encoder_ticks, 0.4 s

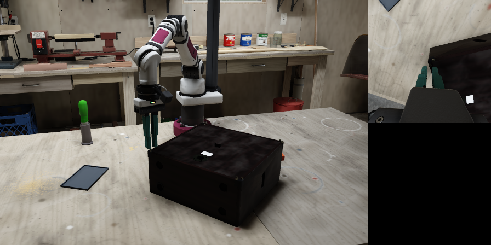R joints 30 46 64 -21 79 107, 454 -256 167, 6 0 -100, -35 94 -2, 10. Camera 1333 -389 553, -91 24 -34, 26 97 0
2391,2568,2781,1810,2948,3261,10

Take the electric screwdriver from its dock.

2391,2566,2778,1807,2956,3258,10
